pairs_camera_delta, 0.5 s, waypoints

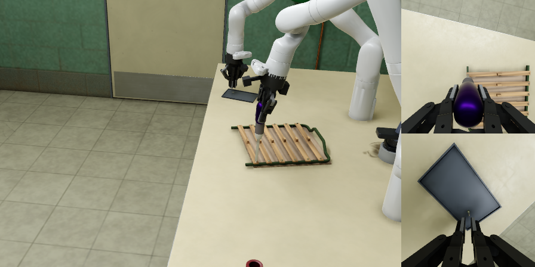R 147 -233 2163, -3 87 48, -88 21 -43, 10. L 197 -66 1536, -24 86 45, -11 -49 87, 36. Camera 884, 3 -88 -48

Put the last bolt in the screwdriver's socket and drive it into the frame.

R: position x=-1 y=+4 z=+3 rotation rx=+0.1 ry=-0.1 rz=+0.2 | L: position x=-1 y=+0 z=+0 grip=-36
